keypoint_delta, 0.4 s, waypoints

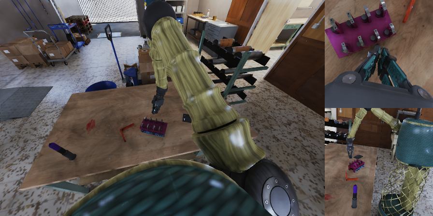R -65 718 628, -27 93 -23, -61 2 80, 6. Base. Head -27 47. Camera 1617, 0 73 68, 100 0 0

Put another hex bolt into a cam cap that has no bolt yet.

R474512498461479480460479490
